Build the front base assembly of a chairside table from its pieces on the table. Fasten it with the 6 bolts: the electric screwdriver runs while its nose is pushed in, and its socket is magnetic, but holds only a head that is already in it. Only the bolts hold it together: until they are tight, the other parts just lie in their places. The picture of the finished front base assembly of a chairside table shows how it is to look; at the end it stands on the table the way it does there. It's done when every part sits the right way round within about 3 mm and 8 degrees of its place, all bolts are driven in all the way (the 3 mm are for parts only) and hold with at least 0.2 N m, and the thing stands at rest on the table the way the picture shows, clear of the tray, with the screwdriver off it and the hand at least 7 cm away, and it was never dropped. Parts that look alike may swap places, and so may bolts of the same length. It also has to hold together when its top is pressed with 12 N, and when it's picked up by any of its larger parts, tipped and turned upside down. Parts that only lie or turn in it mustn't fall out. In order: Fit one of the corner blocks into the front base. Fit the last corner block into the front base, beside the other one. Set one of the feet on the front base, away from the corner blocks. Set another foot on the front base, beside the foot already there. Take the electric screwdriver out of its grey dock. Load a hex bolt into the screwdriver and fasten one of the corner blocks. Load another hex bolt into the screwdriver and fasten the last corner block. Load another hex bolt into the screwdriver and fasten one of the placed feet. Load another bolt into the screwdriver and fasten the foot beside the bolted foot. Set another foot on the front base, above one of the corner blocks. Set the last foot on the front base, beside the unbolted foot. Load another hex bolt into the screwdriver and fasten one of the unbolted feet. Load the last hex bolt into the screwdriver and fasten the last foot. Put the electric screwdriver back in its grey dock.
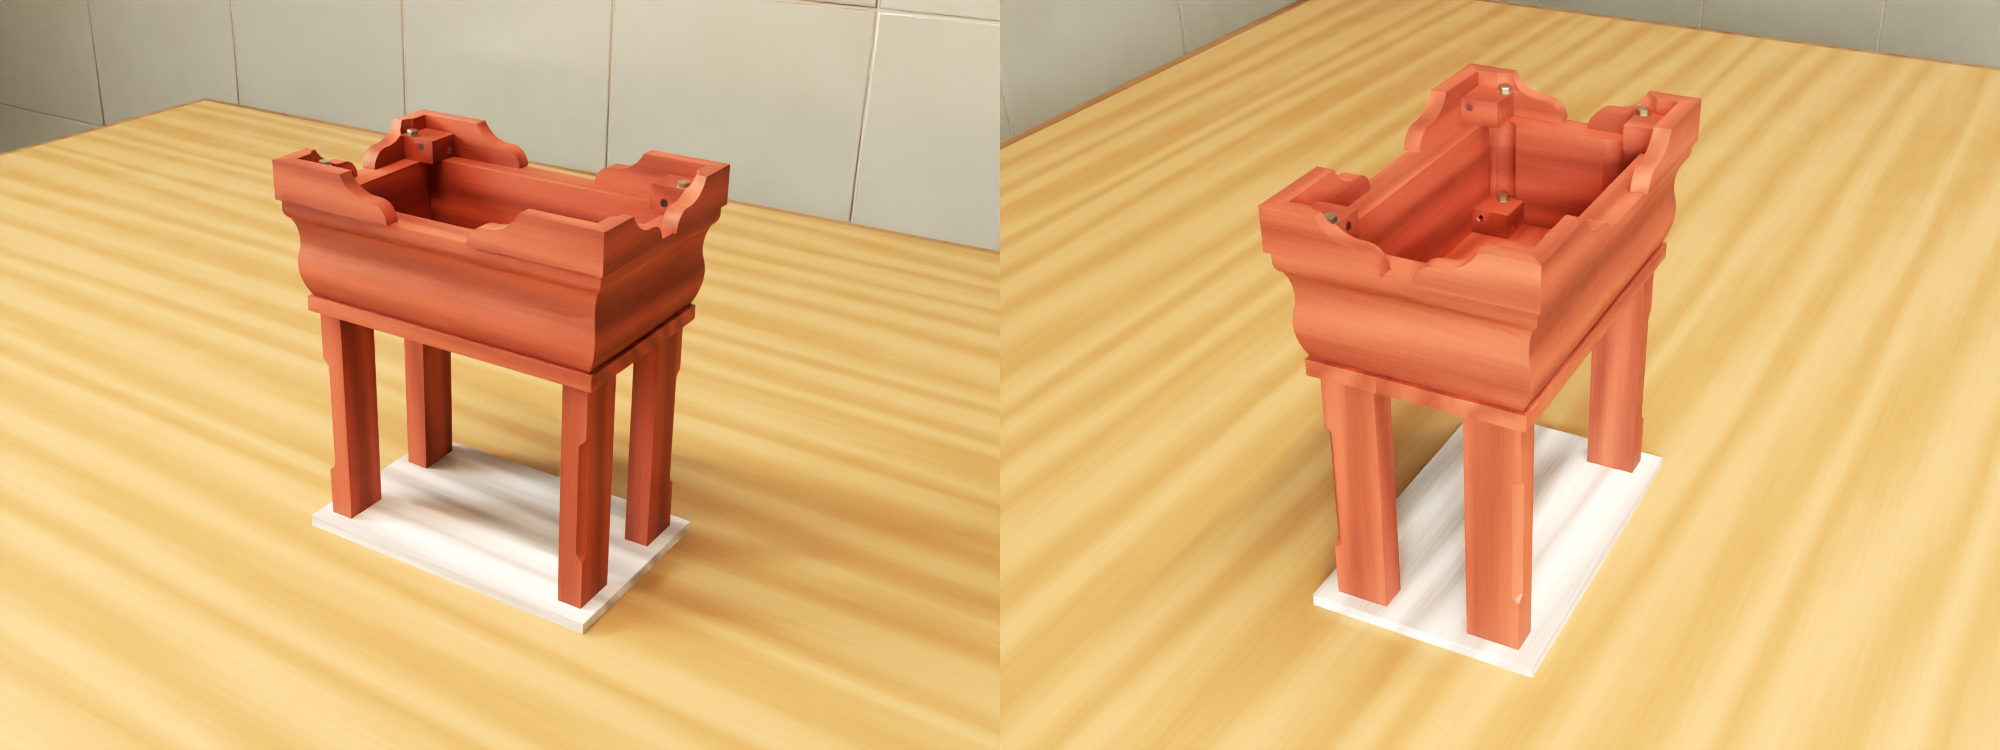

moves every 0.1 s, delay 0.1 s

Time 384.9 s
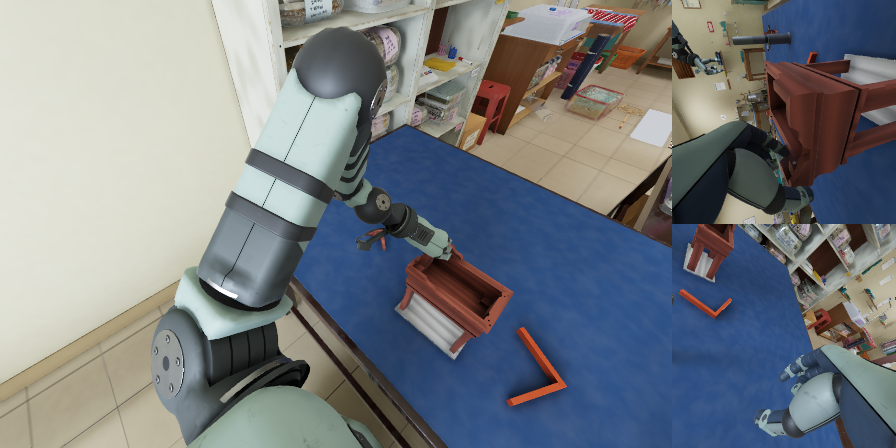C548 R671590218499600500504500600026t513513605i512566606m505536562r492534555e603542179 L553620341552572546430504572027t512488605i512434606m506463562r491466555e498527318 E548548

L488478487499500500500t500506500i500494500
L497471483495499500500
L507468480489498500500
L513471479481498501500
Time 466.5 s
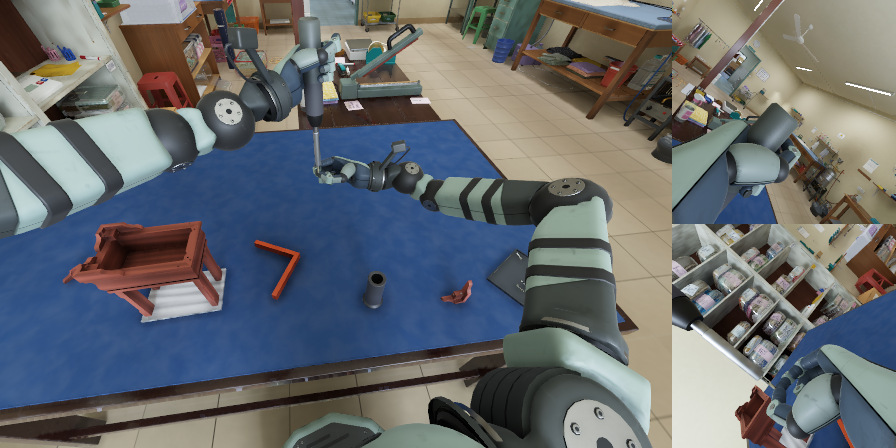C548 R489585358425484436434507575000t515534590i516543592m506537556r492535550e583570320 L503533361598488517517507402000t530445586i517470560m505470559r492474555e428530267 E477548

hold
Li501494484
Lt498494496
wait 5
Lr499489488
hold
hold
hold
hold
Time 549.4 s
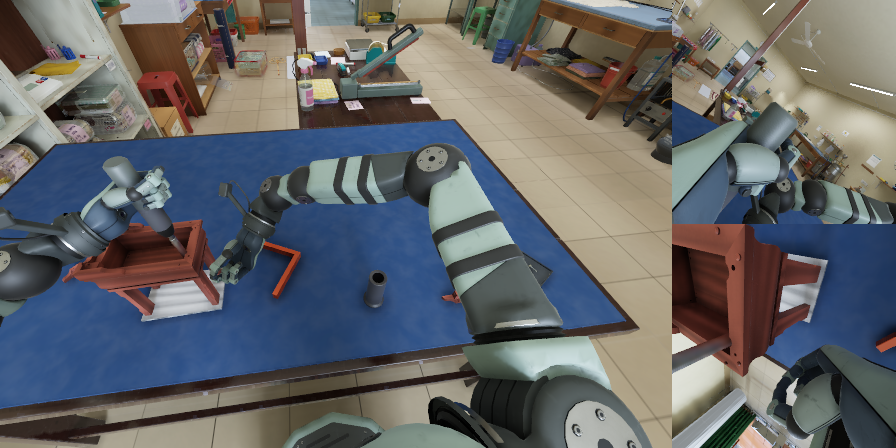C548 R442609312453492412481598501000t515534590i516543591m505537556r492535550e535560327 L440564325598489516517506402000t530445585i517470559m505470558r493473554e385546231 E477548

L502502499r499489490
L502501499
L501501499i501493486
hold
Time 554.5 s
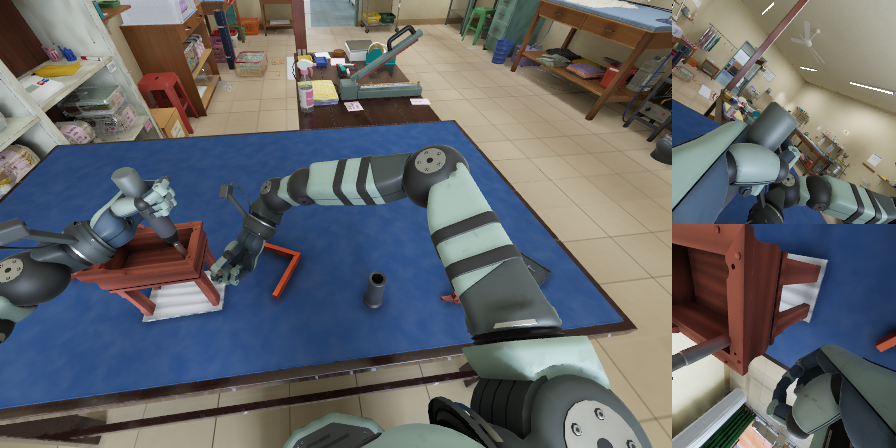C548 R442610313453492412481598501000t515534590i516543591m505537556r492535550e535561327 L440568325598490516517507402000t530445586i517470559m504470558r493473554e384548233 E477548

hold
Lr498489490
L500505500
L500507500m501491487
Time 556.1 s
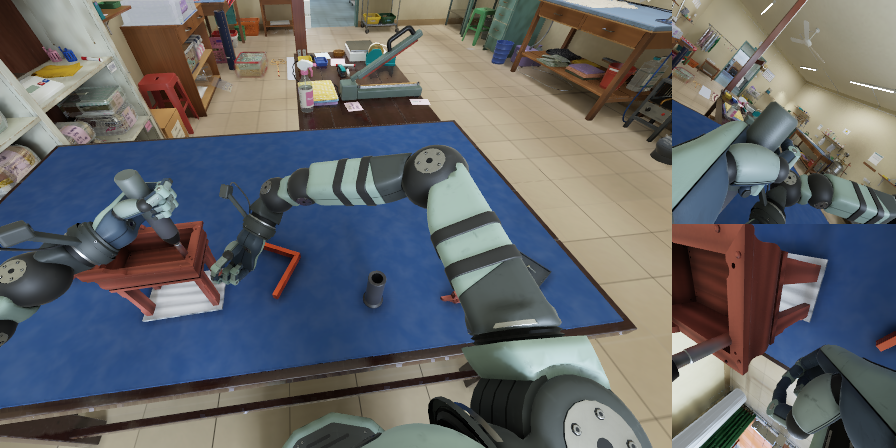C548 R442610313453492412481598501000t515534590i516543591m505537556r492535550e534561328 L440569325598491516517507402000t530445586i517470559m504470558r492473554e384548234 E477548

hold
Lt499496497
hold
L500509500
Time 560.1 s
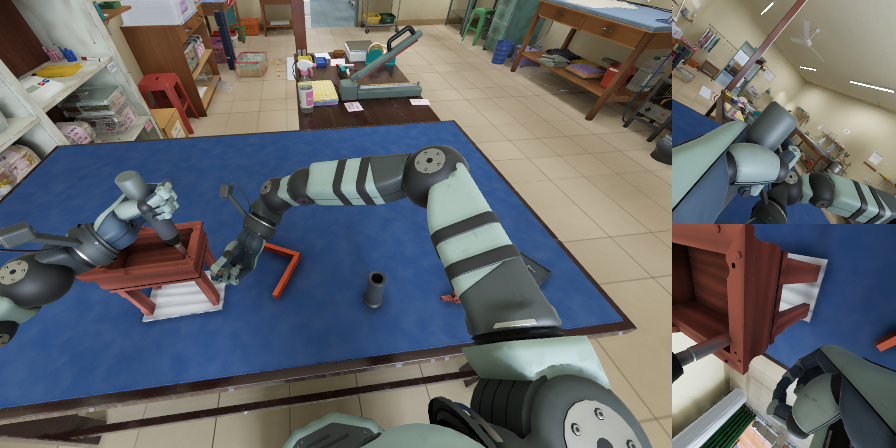C548 R442610313453492412481598501000t515534590i516543591m505537556r492535550e534561328 L440570325598491516517508402000t530445586i517470559m505470559r492473554e384548235 E477548

L499503500
L498500500500500497500
L496498499500500496500
R501500499 L493498498501500494500
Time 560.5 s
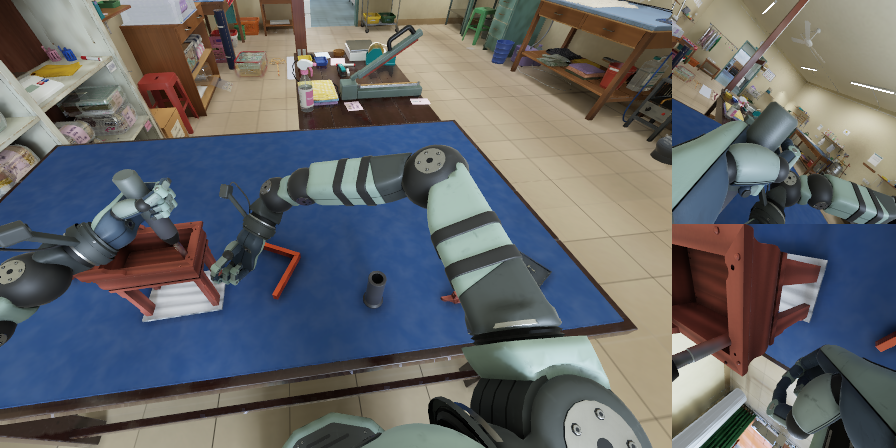C548 R442610313453492412481598501000t515534590i516543591m505537556r492535550e535561327 L440569325598490517517507402000t530445586i517470559m505470559r492473554e384548234 E477548

L489498497502500492500
L486499497502500490500
L485499497502500489500m500492486
L483500496502500488500
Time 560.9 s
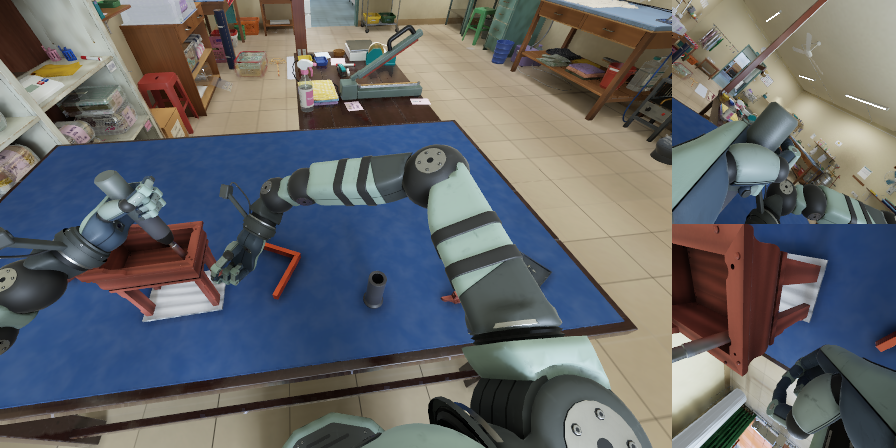C548 R442610312453492412481598501000t515534590i516543591m505537556r492535550e535561327 L435567324596478516518507402000t530445586i517470559m504470558r492473554e383552233 E477548

L481501496502500487500i501493486r500489490
L478502495503500485500
L477503495503500484500t498496497
L479503495502501486500r499489490
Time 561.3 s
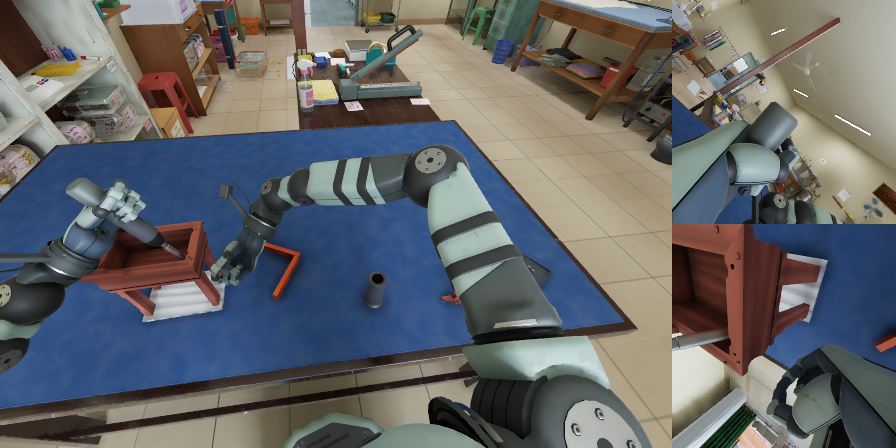C548 R442610312453492412481598501000t515534590i516543591m505537556r492535550e535561327 L425567322590459515520507402000t530445586i516470559m504470558r493473554e380560232 E477548

L483503496502501488500
L489498496502500492500e498516500
L494491496m501491487
L498490497
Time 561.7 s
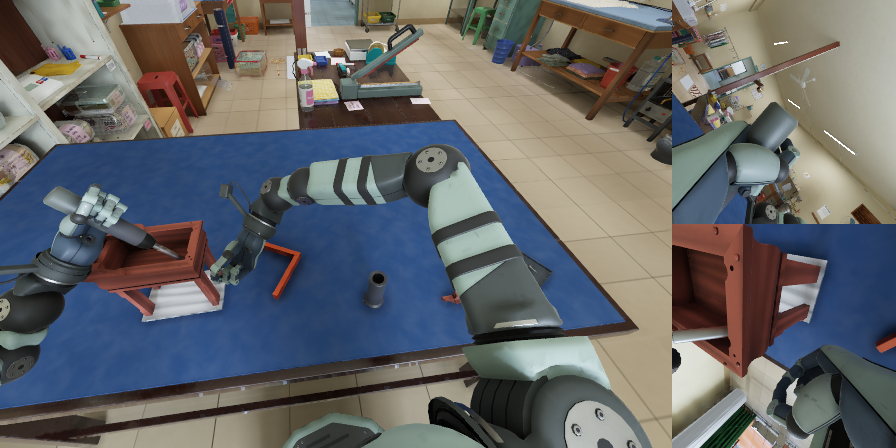C548 R442610312453492412482598501000t515534590i516543591m505537556r492535550e535560327 L418566320583445514520506402000t530445585i516470559m504470558r493473554e379567232 E477548

L501494498
hold
Lm500491487
hold
Lt499496498
hold
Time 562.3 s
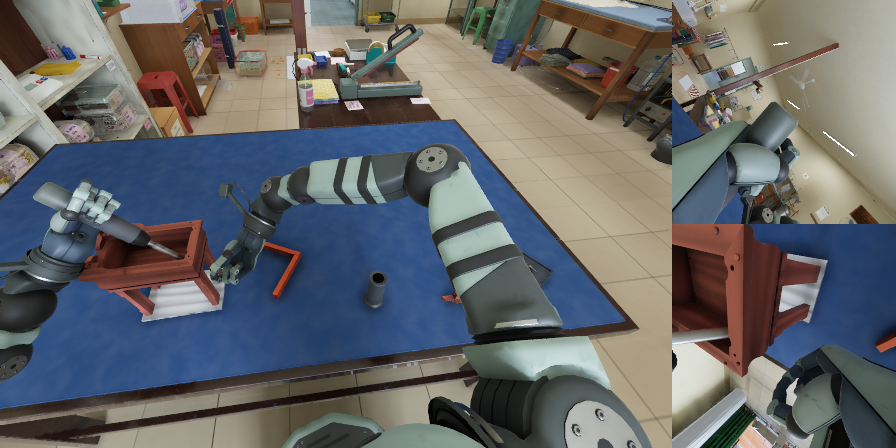C548 R442609312453492412482598501000t515534590i516543591m505537556r492535550e535561327 L417564320583445514520506402000t530445585i516470559m505470558r493474554e379567231 E477548

hold
hold
hold
Lr498489490
hold
hold
Lm500491488
hold
hold
Li502493486
Lr500489491
hold
Lt498496498
hold
hold
hold
hold
hold
hold
hold
hold
Lr499489490
Li501493486
hold
hold
Lt499496497
hold
hold
hold
hold
Lm500491487
hold
hold
hold
Lt499496498
hold
Lr498489490
hold
hold
hold
hold
Li502493486
Lr500489490
hold
Lt498496498
hold
hold
hold
hold
hold
hold
hold
Lr499489491
hold
Li501493486
Lt499496497
hold
hold
hold
hold
Lr499489490
hold
hold
Lt498496498
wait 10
Li502493486
hold
hold
Lt499496497
hold
hold
hold
L502497499
R504497501 L501493499
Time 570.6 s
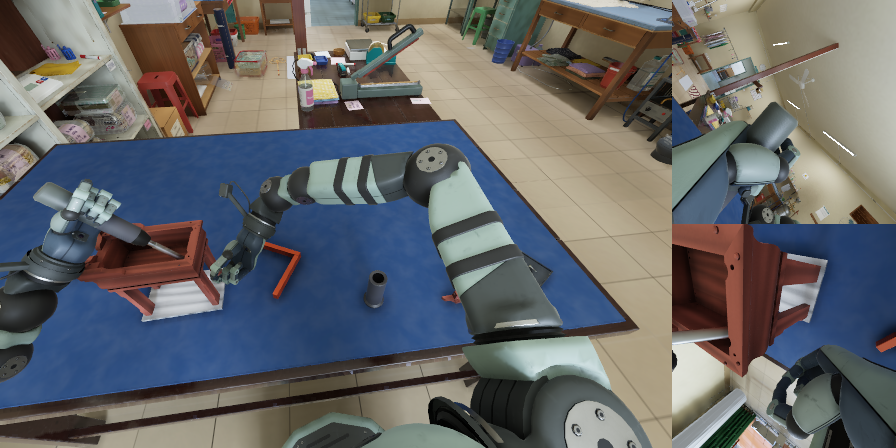C548 R442609312453492412482598501000t515534590i516543591m505537556r492535550e535561327 L417564320583445514520506402000t530445585i517470559m505470558r492473554e379567231 E477548

R508494504 L501487499
R515491508t499500500i500500499m500500501r500499502 L502479499
R521489511501501499500t499496500i499505500m500500502r500499504 L503473499
R529487512501502497500t500493501i499508500m500501503r500499505 L504470500499500505500t499496498i501493486
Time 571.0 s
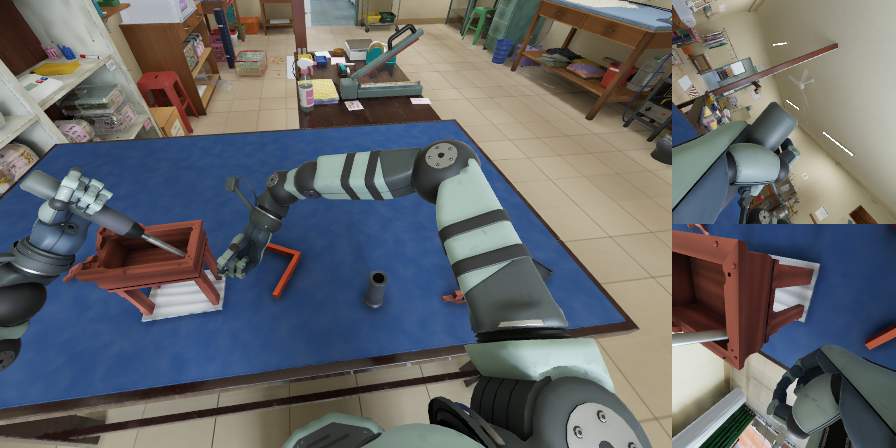C548 R447607315453492412482598501000t515534590i516544591m505537557r492535551e538559327 L417558320583445514520506402000t530445585i517470559m505470558r492473554e379564229 E477548

R535486514502503496500t500493501i499508501m500501503r500499504 L505470501498500510500
R540487515503504494500m500500502 L506475501498500513500e501483489
R544488514503505492500m500500502 L506482502497500515500
R545489513504506491500 L506487502497499517500
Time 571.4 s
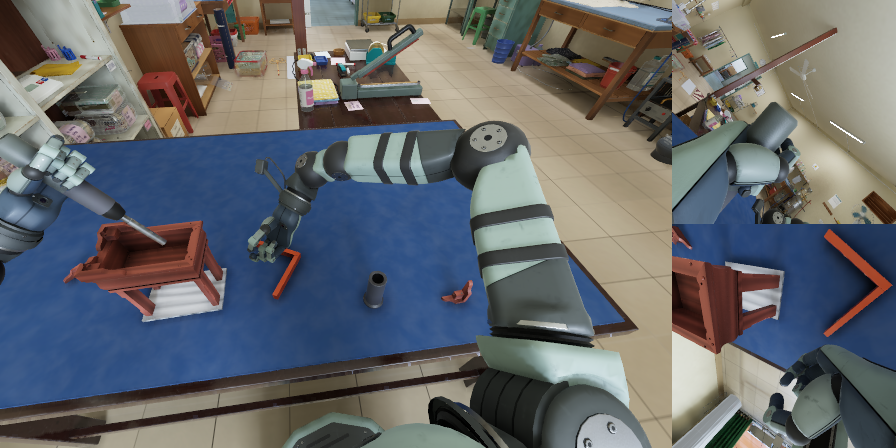C548 R462602322447499415490599506006t515527591i515552592m505537560r492534555e549552326 L419548321590459515519506402000t530445585i517470559m505470558r492473554e379558224 E477548

R546490514504507490500m500500501 L508489502497500517500t498496498
R547491514505508488500 L508489501497500516500
R547493513505508487500m500499501 L507490501497500514500m501491487
R547494513505509487500 L506492501498500511500
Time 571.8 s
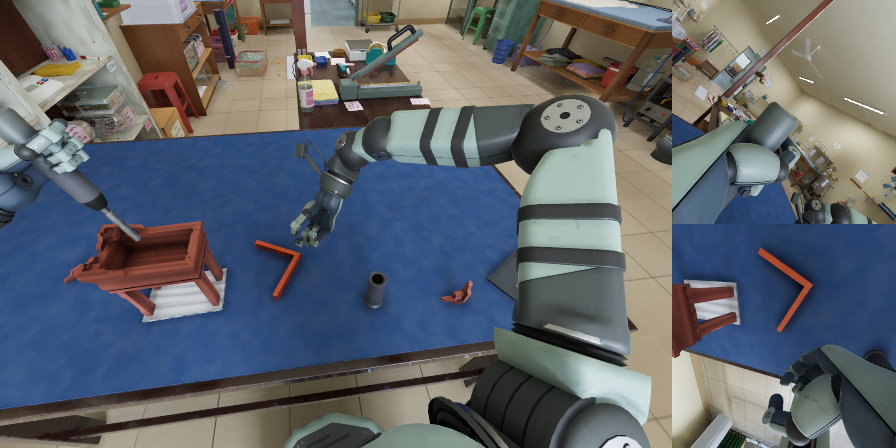C548 R481599329439514422507599513006t514526591i515553592m505537561r492534555e563541319 L421545322597482517518506402000t530445586i516470559m505470558r492474554e381550221 E477548

R548496514506509487500 L505493502499500508500
R548497513506509486500e511481481 L503496501499500505500
R548498511506510485500 L502497499
R548499509506510485500
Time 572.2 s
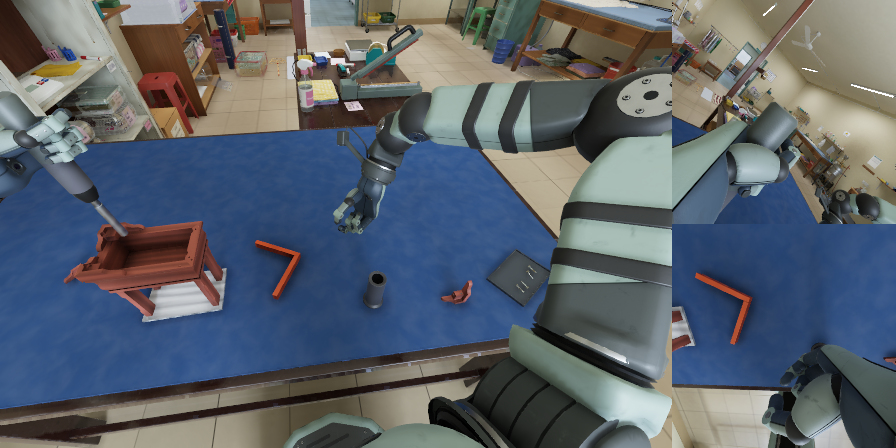C548 R502598336433533434529594518006t514526591i515553592m505537562r492534555e570531310 L423543323598492517517505402000t530445586i516470559m505470558r492474553e383545221 E477548

R548500508506509485500
R548502508506510485500 Lm500491487
R548504509506510485500
R547504509507510484500
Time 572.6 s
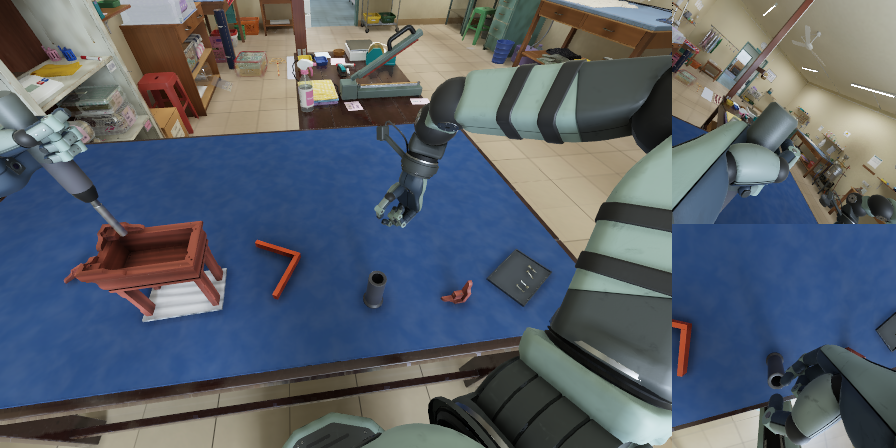C548 R523599341433553449551584519006t514526591i515553592m505537562r492534555e573524302 L423543323598491517517505402000t530445586i516470559m505470558r492474553e383545220 E477548

R546504508507510484500
R546505506506511484500 Lm500491488
R546506504506511485500 L501499499
R546507504506510485500
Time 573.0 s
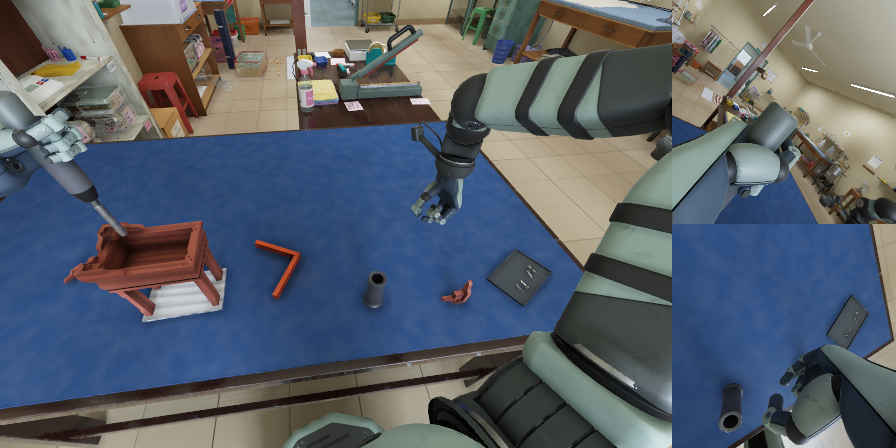C548 R544602345440573466572567516006t514526591i515553592m505537562r492534555e573519297 L423543323598491517517505402000t530445586i516470559m505470558r492474553e383545221 E477548

R546508504506510484500 Lr499489491
R545509503506511484500
R544510502506511485500
R545511500506510486500
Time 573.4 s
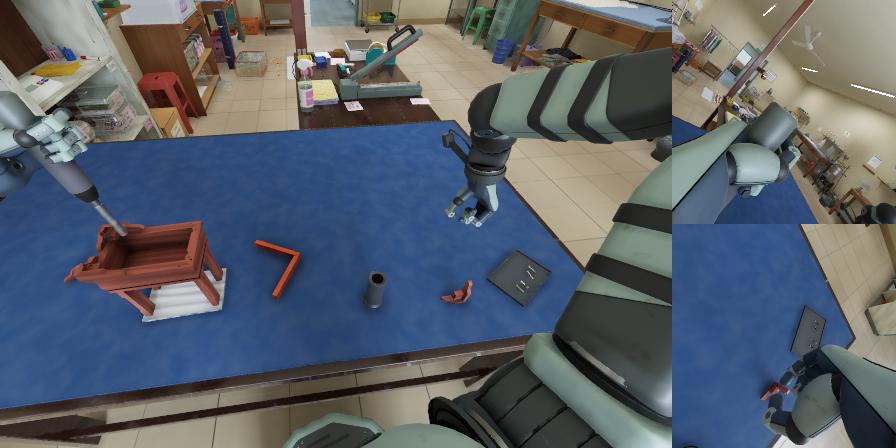C548 R564607348455587482588547509006t514526591i515553592m505537562r492534555e572518295 L423543323598491517517505402000t530445586i516470559m505470558r492474553e383545221 E477548

R545513499506510486500 Li502493487
R544514499506510486500 Lt499495497
R544515499506509486500
R544517498506509486500
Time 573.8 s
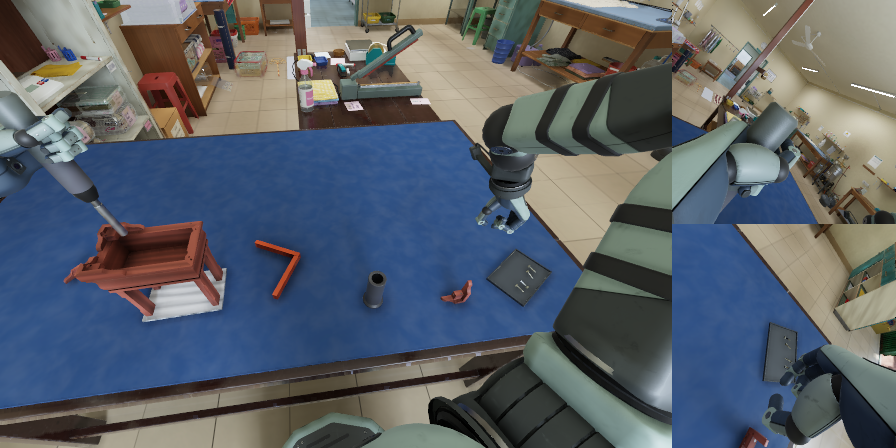C548 R584613349472596496596528498006t514526591i515553592m505537562r492534555e574520296 L423543323598491517517505402000t530445586i517470559m505470558r492474553e383545221 E477548

R544519496505509487500
R543521494505508489500
R542523492505507490500
R540525489504507491500
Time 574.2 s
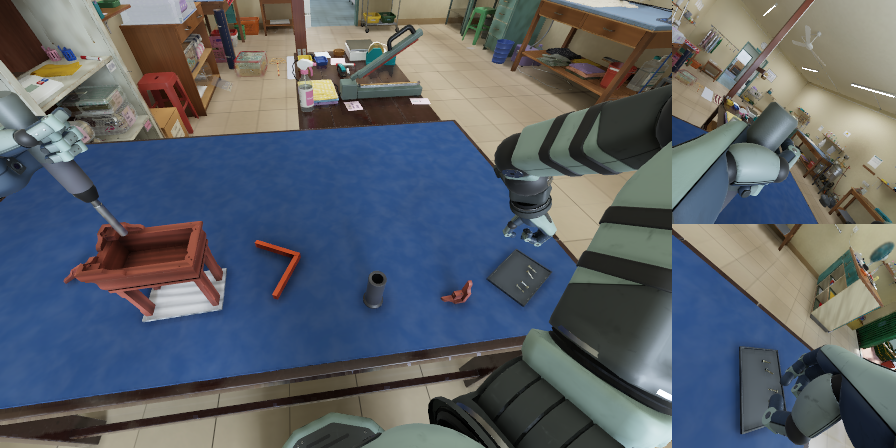C548 R604622348490599506599511487006t514526591i515553592m505537562r492534555e578524300 L423543323598491517517505402000t530445586i517470559m505470558r492474553e383545221 E477548

R536527487503506492500
R531527486502504494500e516520507 Lt498496497
R526525486502502496500
R519521488
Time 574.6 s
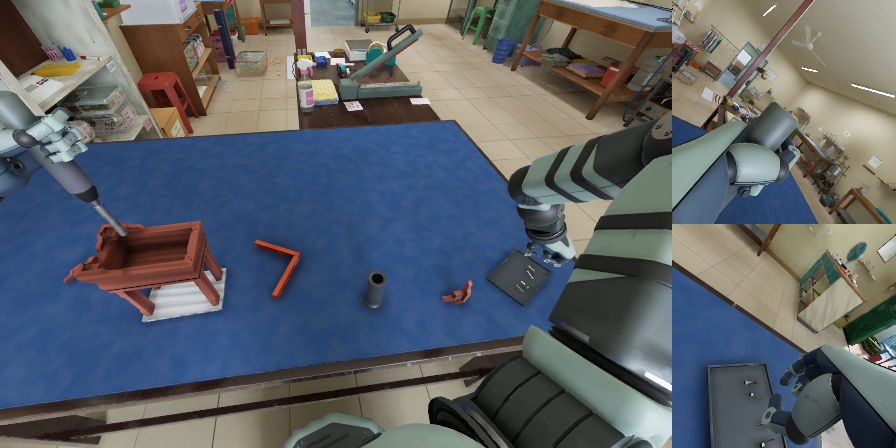C548 R620634343501599510598501480006t514526591i515553592m505537562r492534555e584533303 L423543323598491517517505402000t530445585i517470559m505470558r492474553e383545220 E477548

R512515490
R506508493
Li501493487
Lr499489492
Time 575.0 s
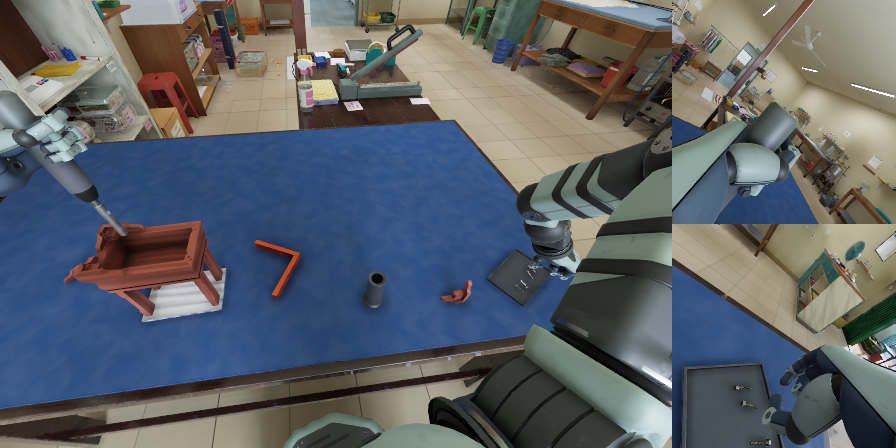C548 R625640340502599511598500479006t514526591i515553592m505537562r492534555e588537304 L423542323598491517517505402000t530445585i517470559m505470558r492474553e383545221 E477548

hold
hold
hold
hold
Lt499497498m499491488
Lr499489491
hold
R500499499 Lm500491488
hold
hold
hold
hold
Lm501491488
hold
Lt498496498
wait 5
Lt499496498
hold
Lr499489490
hold
Li502493487
hold
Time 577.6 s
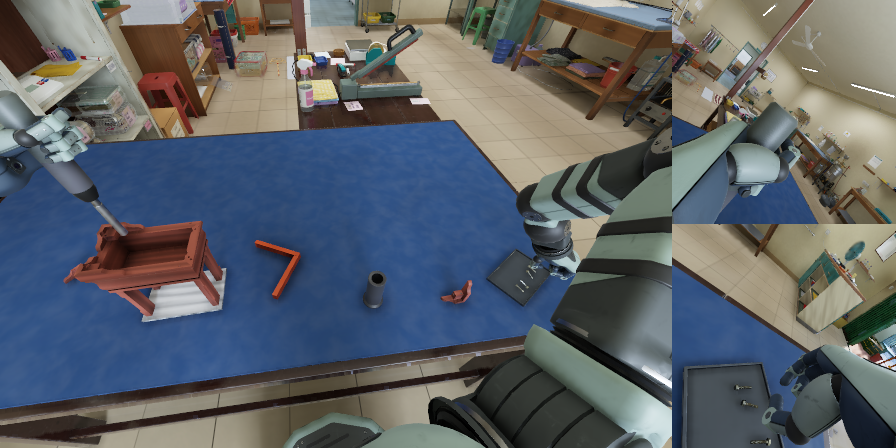C548 R624640340502599511598500479006t514526591i515553592m505537562r492534555e588537304 L423543323598491517517505402000t530445586i517470559m505470558r492474553e383545221 E477548

hold
Lr499489491
hold
Rt500501500i500499500 Lm500491488
R499501500500498500500
R499504500500496500500
R498507500500495500500
R498508501500493500500 Li501493487
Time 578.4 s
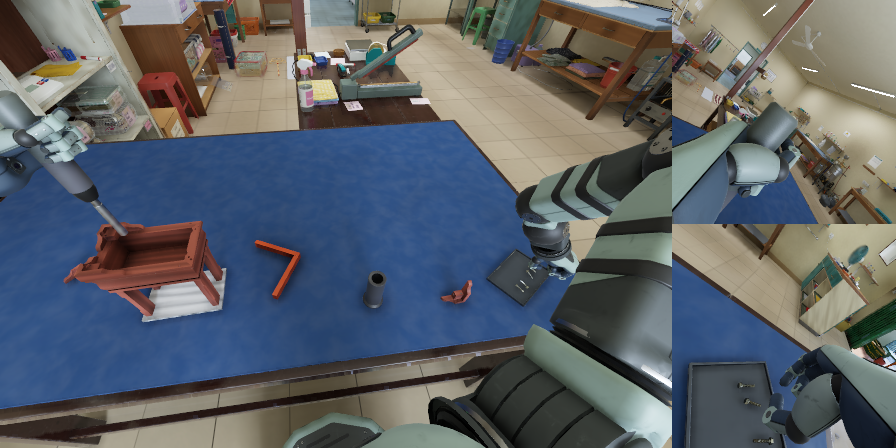C548 R624641340502599511599500483005t515527591i515552592m505537562r492534555e588537304 L423543323598491517517505402000t530445586i517470559m505470558r492474553e383545221 E477548

R498508502500493500500
R498507501500494500500
R498506501500494500500
R499506501500494500500
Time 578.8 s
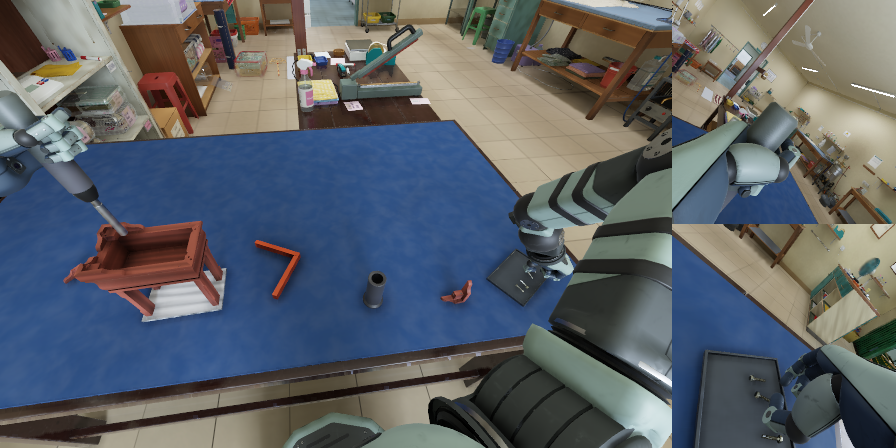C548 R623645341501599511600500493005t515527591i515552592m505537562r492534555e589539305 L423543323598491517517505402000t530445586i517470559m505470558r492474553e383545221 E477548

R499507500500495500500
R499508499501497500500
R499508499
R500507499500499500500
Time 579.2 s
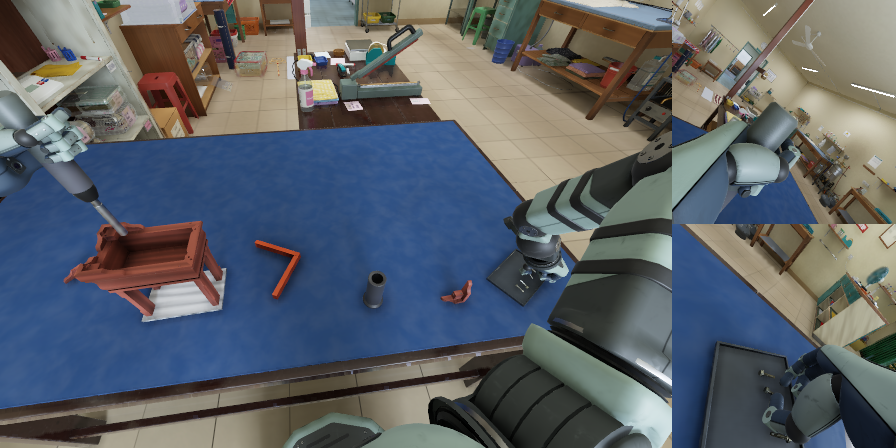C548 R622649342500599511600500499005t515527591i515552592m505537562r492534555e590541306 L423543323598491517517505402000t530445586i517470559m505470558r492474553e383545221 E477548

R500505499
R500504499
Lm499491489
Ri500499500
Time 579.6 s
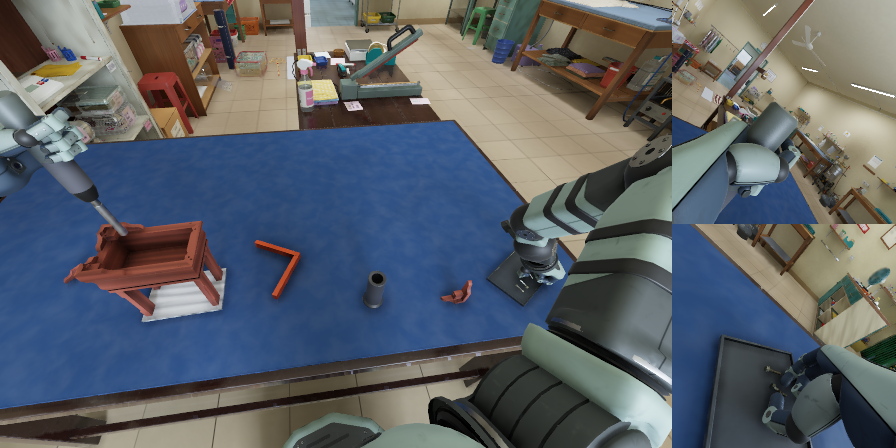C548 R622651342500599511600500500004t515527590i515552592m505537562r492534555e590543307 L423543323598491517517505402000t530445586i517470559m505470558r492474553e383545221 E477548

Rt500504500i501495500 Lt498495497
hold
Ri500495500 Lm500491488
Rt500503500i500495500
Lm501491488
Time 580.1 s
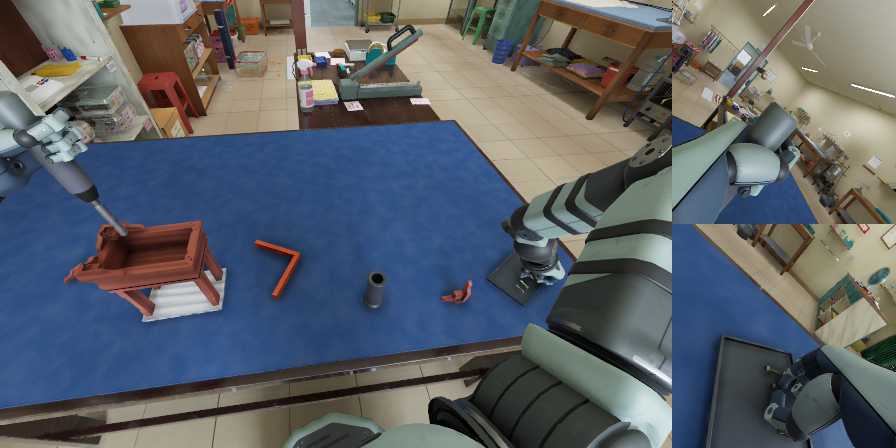C548 R622651342500599511600500500000t515531590i516547591m505537562r492534555e590543307 L423543323598491517517505402000t530445586i516470559m504470558r492474554e383545221 E477548

Rt500503500i501497500
Rt500500499i500499500
Rt501502498i501497498m500500499r500500499
Rm500500498r500500498e478496515 Li502493487
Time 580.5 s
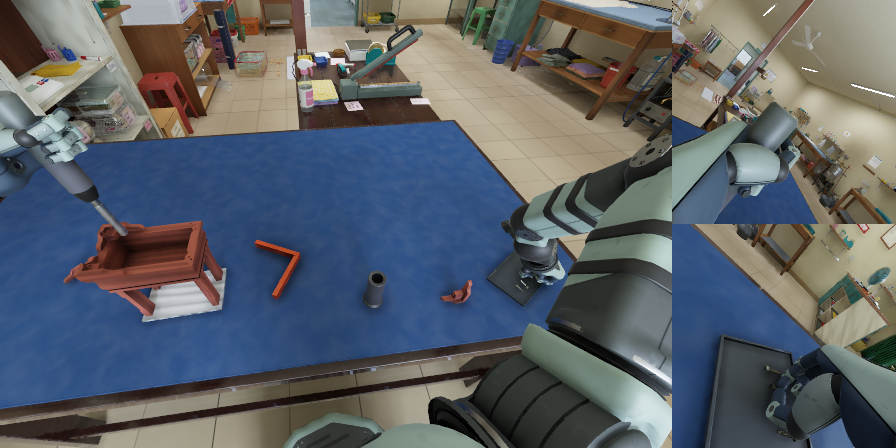C548 R622651342500599511600500500000t515532590i516544592m505536562r492534555e590543307 L423543323598491517517505402000t530445586i516470559m505470558r492474554e383545221 E477548

Rt500503499i500496498m500500497r500500497
Lt499496497
Rm500500498r500501498
Rm500500498
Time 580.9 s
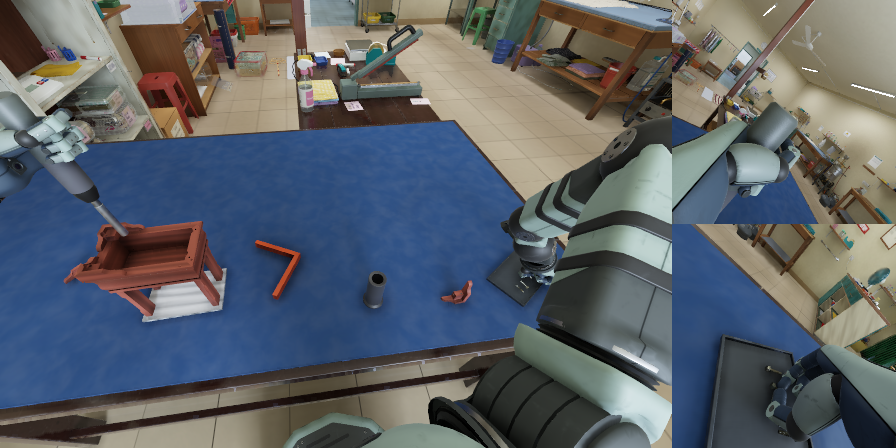C548 R623651342500599511600500500000t515532589i516543591m505537559r492534553e585542310 L423543324598491517517505402000t530445586i517470559m505470558r492474554e383545221 E477548

Rr500501499 Lr499489492
Rr500500499
Rt501503499m500500499r500500498
Rm500501498
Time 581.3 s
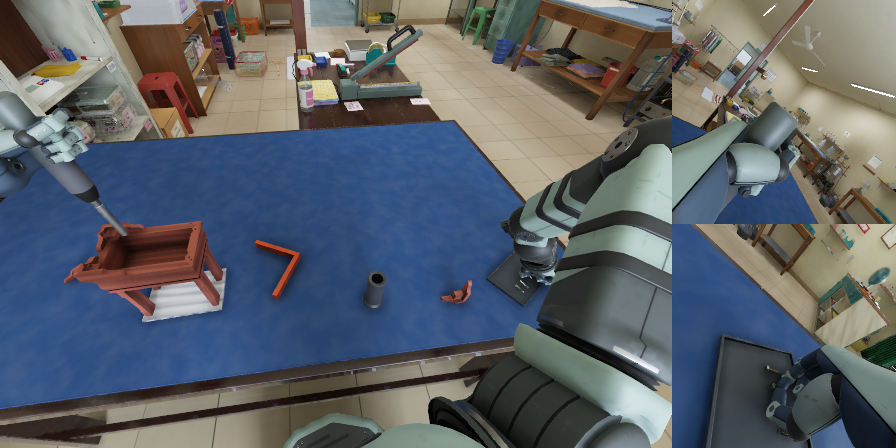C548 R622651342500599511600500500000t515532590i516543591m506537557r492535551e585542310 L423543323598491517517505402000t530445585i517470559m505470559r492473554e383545221 E477548

Rr500501498 Lt498496498
Ri501497498m500500498 Lr499489491
Rt500502500 Li501493487
hold
Ri500498499
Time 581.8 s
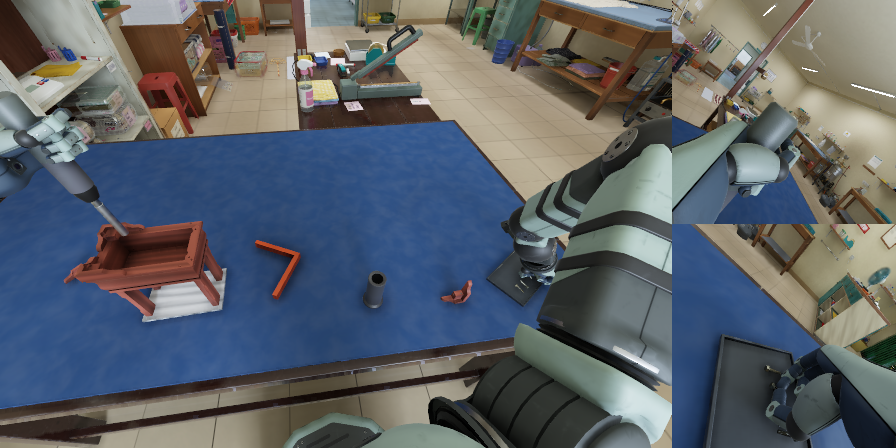C548 R622651342500599511600500500000t515532590i516543591m506537555r492536549e585542310 L423543323598491517517505402000t530445585i517470559m505470559r492473554e383545221 E477548

Rm500500501r500500501
R500497500 L503498500
R500490500 L508498502
R498484503i501497498 L515497505
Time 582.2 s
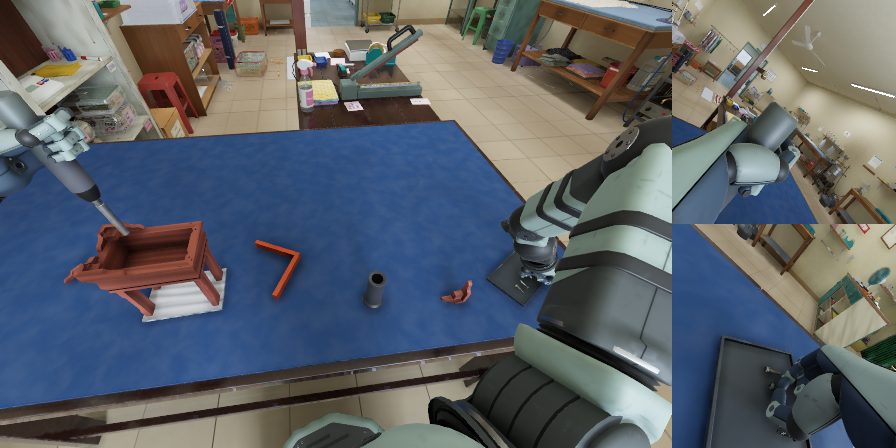C548 R622650342500599511600500500000t515533590i516543592m506537555r492536550e585542310 L424542324598491517517505402000t530445585i516470559m505470559r492473554e383545221 E477548

R493480509 L521497508
R487476515501499501500 L527496511
R481474519501498504500 L533495514t499497498
R476472520501497507500 L537494515r500489490
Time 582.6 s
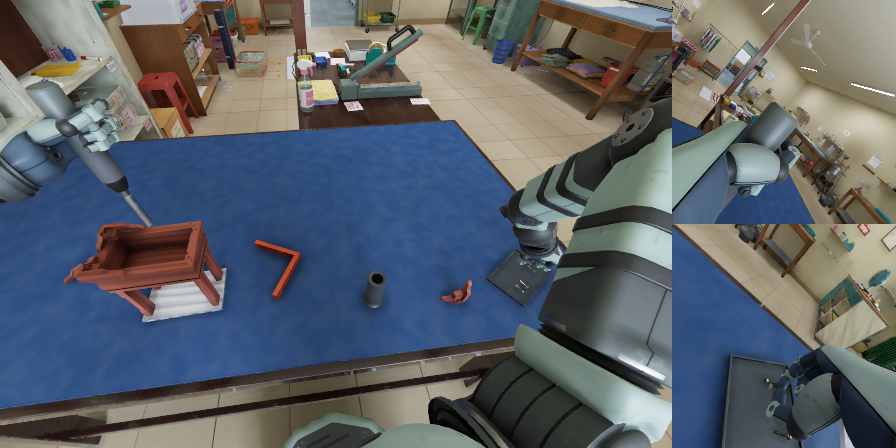C548 R618641347498599511600502501000t515533590i517543592m506537556r492536550e581536308 L434541329598492516517505402000t530445585i516470559m505470559r492473554e385542226 E477548

R472471521502494510500m500500501 L540493516
R468472520502492514500 L541494516m500491487
R465473520502490517500 L540495516
R462476519502488519500t501502499 L540494516r499489491
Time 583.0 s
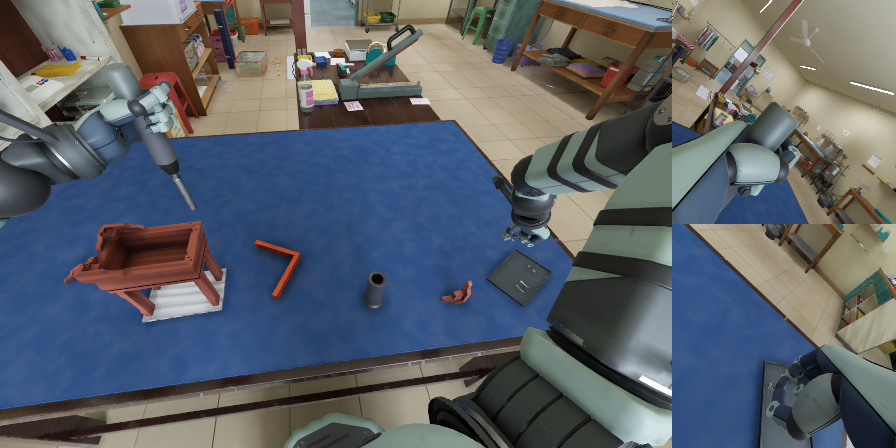C548 R604629356480597512598519511000t515533590i517543592m506537556r492536550e579527302 L451539337598492516517505402000t530445585i516470559m505470558r493473553e391536236 E477548

R460479518503487521500r500499500 L540493517
R460482516503486522500 L540493517
R461484514502486523500e511504493 L541495516
R462487512502485523500 L540495515
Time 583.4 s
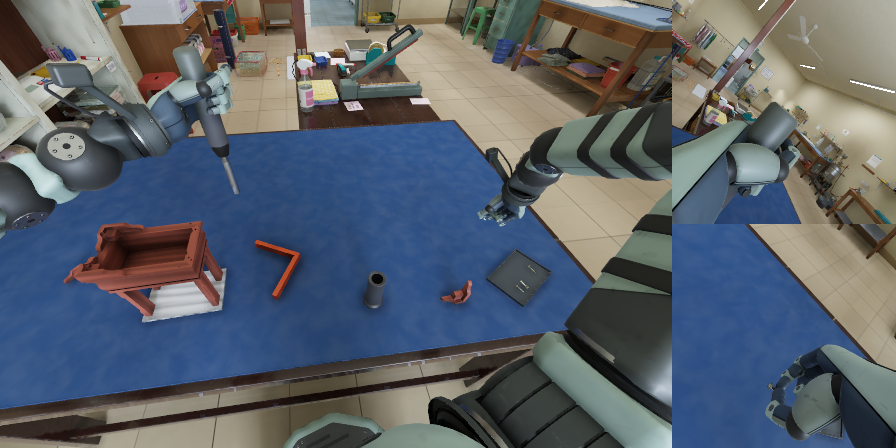C548 R585620364448585508582547531000t515532590i517543591m506537557r492535550e584525294 L469537345598492516517505402000t530445585i516470559m505470558r493473553e400532247 E477548

R463489510502485522500 L538494516
R464491508503485523500 L538493516
R464492506503485523500 L539495517t498496498
R464492506503485522500 L538495516r498489491
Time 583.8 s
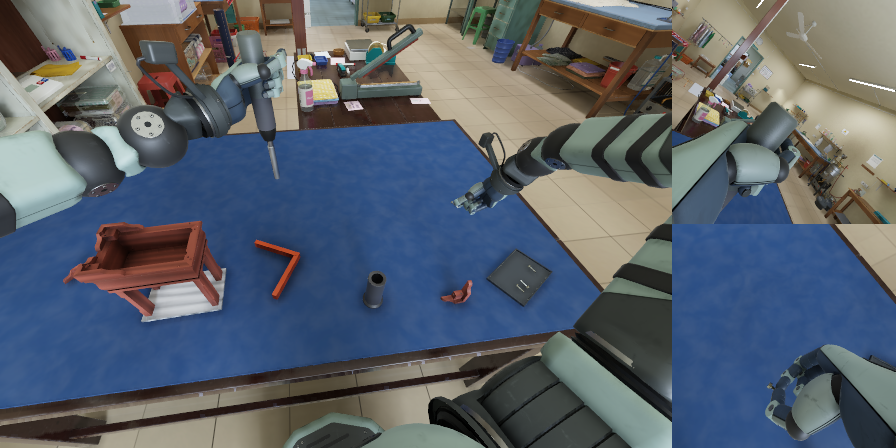C548 R568615368422562495552570549000t515532590i517543591m506537557r492535550e591530293 L486535353598492516517505402000t530445585i516470559m505470558r493473553e412530258 E477548

R463493506504485522500 L534495515
R463494506504486523500 L527497512m500491488
R463495505505486523500 L520497507i502493488
R462496504506486523500 L511497503t499496498
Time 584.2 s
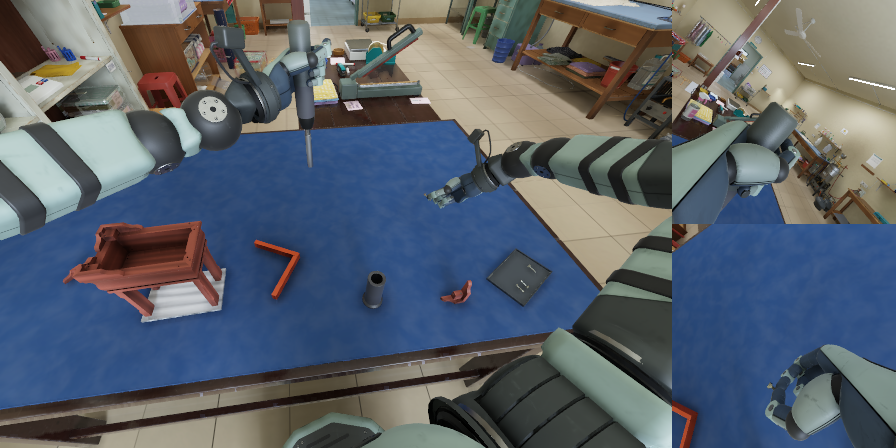C548 R551611370408533478514579560000t515532590i517543591m506537557r492535550e598542297 L500534360598492516517505402000t530445586i516470559m505470558r492473553e423531266 E477548

R461496503507486522500i500498499
R462497502507488521500 L499498498
R465498501508490520500
R467498500508491519500
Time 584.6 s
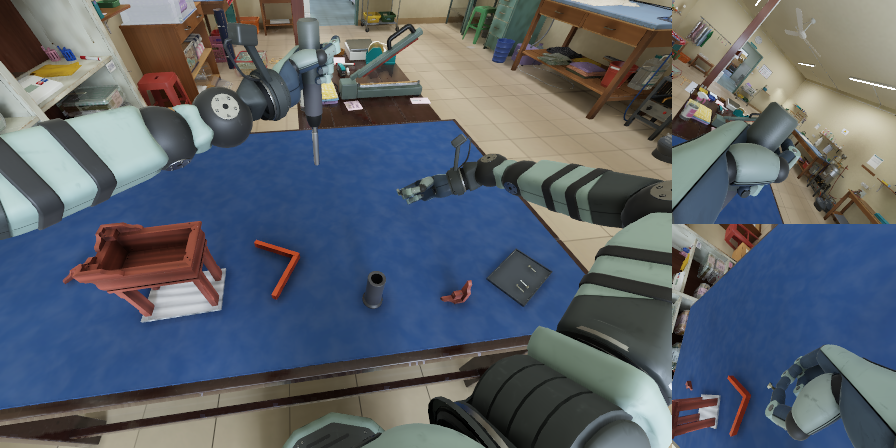C548 R534609371408506460476571566000t515532590i516543591m506537557r492535550e599558305 L502533361598492517517505402000t530445586i517470559m505470558r492473553e426531267 E477548

R465498499508491519500 L500499498
R462498498510491519500 Lr500489491
R459498496511492520500
R455498493513492521500
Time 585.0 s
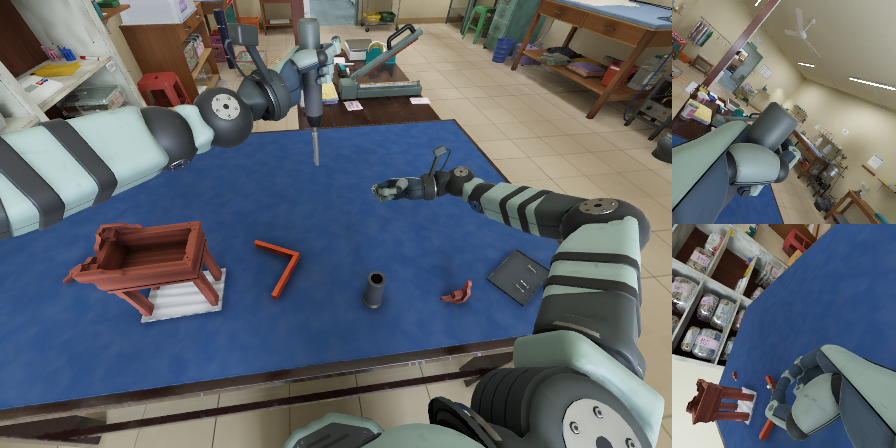C548 R519608371416487447448550569000t515532590i516543591m506537557r492535550e593573313 L502534361598492517517505402000t530445586i517470559m505470558r492473553e426531267 E477548

R453500490514493521500 Lt498495497
R452502487514495521500
R455502482513497517500
R460502478510498512500
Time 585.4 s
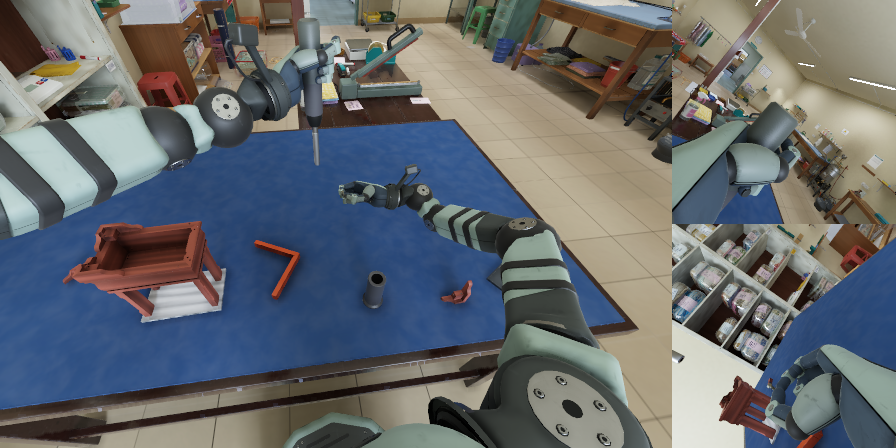C548 R500608366428475435431516570000t515532590i516543591m506537557r492535550e580591320 L502534361598492517517505402000t530445586i517470559m505470558r493473553e426531267 E477548

R470502478506499507500t500503499
R482503480
R491500487501500501500 Lr499489492
hold
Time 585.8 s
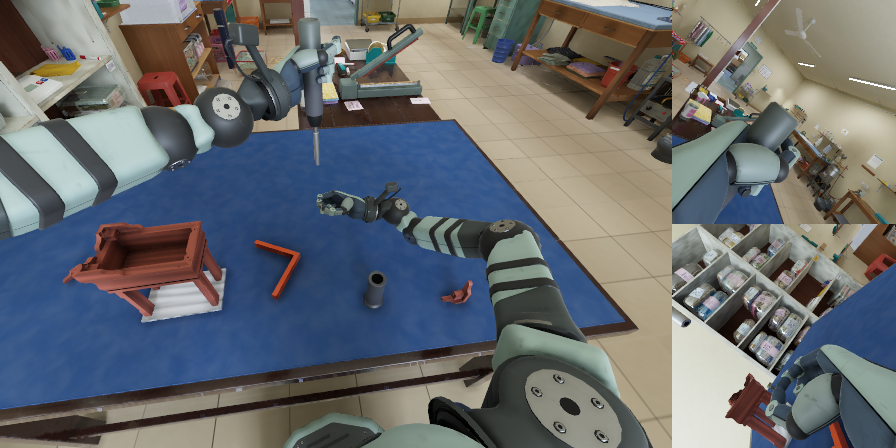C548 R489609358431474432429504570000t515533590i516543591m506537557r492535550e574594322 L503534361598492517517505402000t530445586i517470559m505470558r493473553e426531267 E477548

Lm500491489
Lt499496497
Lr498489491
hold
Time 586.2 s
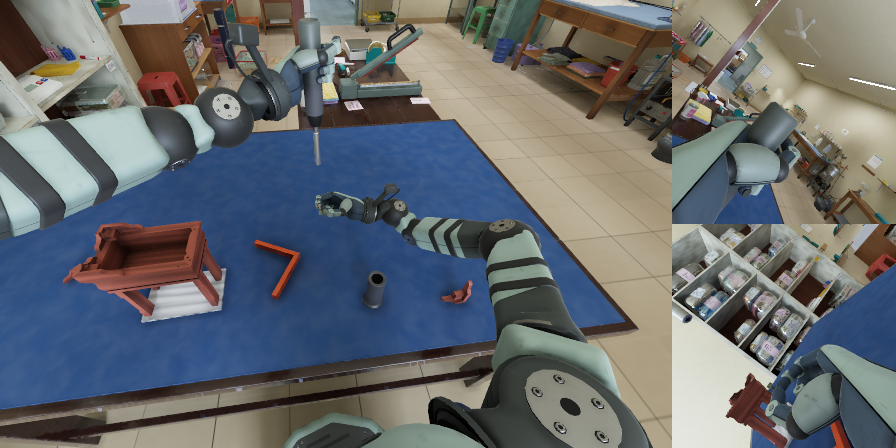C548 R489609358431473432429504570000t515533591i516543591m506537557r492535550e574594322 L503534361598492517517505402000t530445586i517470559m505470558r493473554e426531267 E477548

hold
hold
Lr499489491
hold
Rt500503498 Li501493487
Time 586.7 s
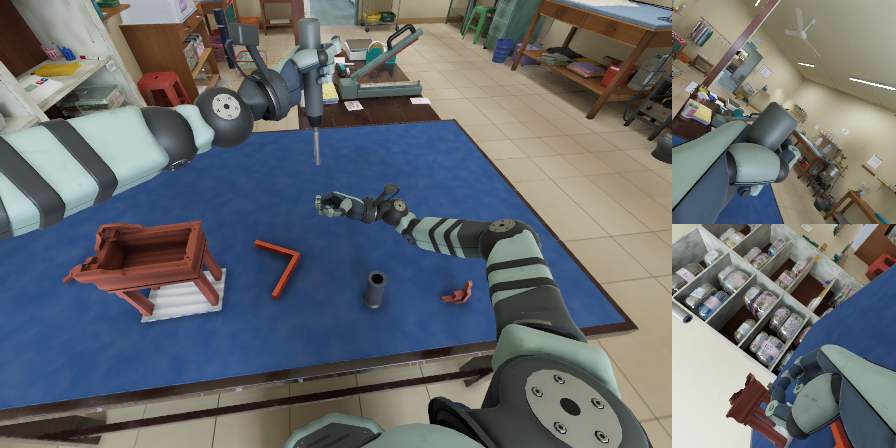C548 R489609358431474432429504570000t515533591i516543591m506537557r492535550e574594322 L503534361598492517517505402000t530445585i517470559m504470558r492473554e426531267 E477548

hold
hold
Lm500491488
hold
